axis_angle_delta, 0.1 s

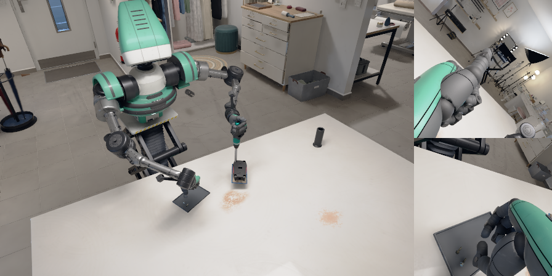R 524 -113 817, -7 -2 -100, -75 66 3, 0, tips 18 36 106, 19 58 108, 7 44 74, -10 40 66, -21 39 60. L 543 116 1046, 34 -94 1, -94 -34 -3, 0, tips 66 -94 80, 22 -36 66, 5 -35 67, -11 -28 59, -27 -36 69. Base. Camera 1316 -553 1738, -67 47 -58, 60 80 -4

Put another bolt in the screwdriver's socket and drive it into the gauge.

right position: -0.4 -0.2 -0.6; rotation: 0.03 -0.04 1.00 17.5; thumb: 0.0 0.0 0.0; index: 0.0 0.0 0.0; middle: 0.0 0.0 0.0; ring: 0.0 0.0 0.0; little: 0.0 0.0 -0.1
left position: -0.1 0.0 0.0; rotation: 0.99 0.06 -0.09 0.4; thumb: -0.2 -0.1 0.0; index: 0.0 -0.2 -0.4; middle: 0.1 -0.3 -0.4; ring: 0.0 -0.2 -0.4; little: 0.0 -0.1 -0.1
